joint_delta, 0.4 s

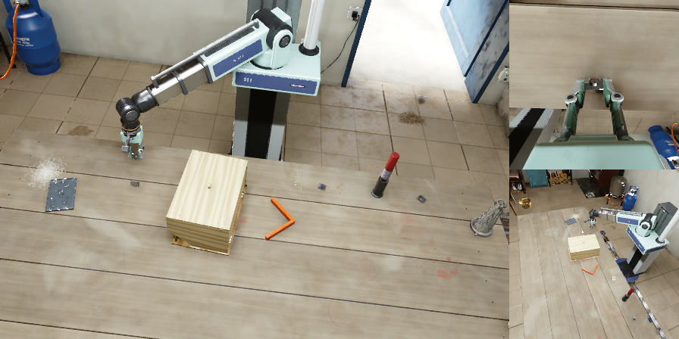R joints 52 75 84 84 1 -74 -56, 431 -474 34, 2 0 -100, 7 -100 0, 30. Torso joints 695. Base. Camera 1575 2 1339, -66 0 -75, -9 99 8

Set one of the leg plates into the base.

R607452476476833638252491
